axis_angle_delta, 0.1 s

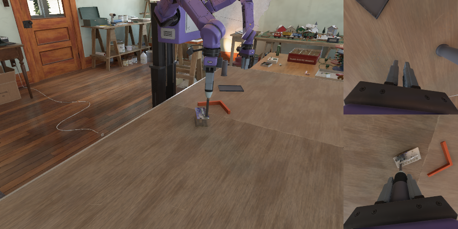R 531 -577 194, 0 0 -100, -35 94 0, 34. L 456 150 92, 0 0 -100, -87 49 0, 17. Base. Camera 920 -1443 524, -50 74 -45, 83 55 0

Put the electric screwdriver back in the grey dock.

right position: -0.1 -0.1 1.1; rotation: 0.66 0.74 -0.12 0.4; gripper: 0.1
left position: 0.1 1.5 0.0; rotation: 0.80 0.60 0.03 0.1
base: 0.0 0.0 0.0
